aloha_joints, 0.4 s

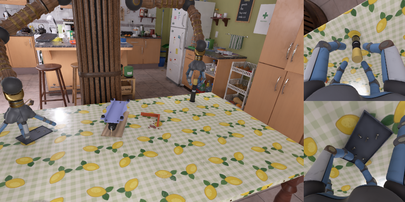R joints 74 60 -112 83 60 -67 -2, 586 -495 777, 0 0 -100, 92 39 0, 13, tips 0 -16 163, 146 0 158, 0 16 163, -146 0 158. L joints 90 96 -132 105 84 -48 -55, 416 651 929, 0 0 -100, -34 94 0, 76, tips 0 48 179, 48 0 179, 0 -47 179, -47 0 179. Torso joints 498. Base. Camera 1577 -231 1394, -83 37 -42, 38 92 6
[1.575, 1.669, -2.303, 1.834, 1.467, -0.839, -0.959, 0.39, 0.000, 0.048, 0.179, 0.048, 0.000, 0.179, 0.000, -0.047, 0.179, -0.047, 0.000, 0.179, 1.295, 1.046, -1.956, 1.451, 1.047, -1.170, -0.028, 0.06, 0.000, -0.016, 0.163, 0.146, 0.000, 0.158, 0.000, 0.016, 0.163, -0.146, 0.000, 0.158, 0.498, 0.000, 0.000, 0.000]

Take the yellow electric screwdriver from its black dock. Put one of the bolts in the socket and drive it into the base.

[1.575, 1.669, -2.303, 1.834, 1.467, -0.839, -0.959, 0.29, 0.000, 0.037, 0.179, 0.037, 0.000, 0.179, 0.000, -0.036, 0.179, -0.036, 0.000, 0.179, 1.290, 1.041, -1.956, 1.441, 1.045, -1.166, -0.031, 0.07, 0.000, -0.016, 0.163, 0.146, 0.000, 0.158, 0.000, 0.016, 0.163, -0.145, 0.000, 0.158, 0.498, 0.000, 0.000, 0.000]
